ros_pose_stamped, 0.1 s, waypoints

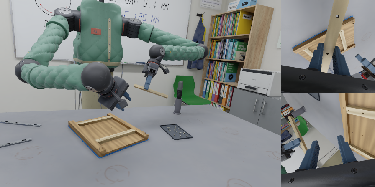R 810 17 162, -57 58 -58, 19 -59 -79, 39. L 642 171 188, 34 -36 -87, 89 -17 42, 20. Camera 1452 -152 362, -91 33 -23, 33 94 7
right_pose: {position: {x: 0.8101, y: 0.0168, z: 0.1621}, orientation: {x: -0.860, y: -0.219, z: 0.233, w: 0.398}}
right_gripper: {position: 0.0387}
left_pose: {position: {x: 0.6420, y: 0.1710, z: 0.1878}, orientation: {x: 0.764, y: 0.591, z: 0.026, w: 0.257}}
left_gripper: {position: 0.0199}

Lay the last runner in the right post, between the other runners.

right_pose: {position: {x: 0.8116, y: 0.0219, z: 0.1800}, orientation: {x: -0.747, y: -0.361, z: 0.180, w: 0.528}}
left_pose: {position: {x: 0.6770, y: 0.1504, z: 0.2251}, orientation: {x: 0.649, y: 0.678, z: -0.015, w: 0.345}}
left_gripper: {position: 0.0000}
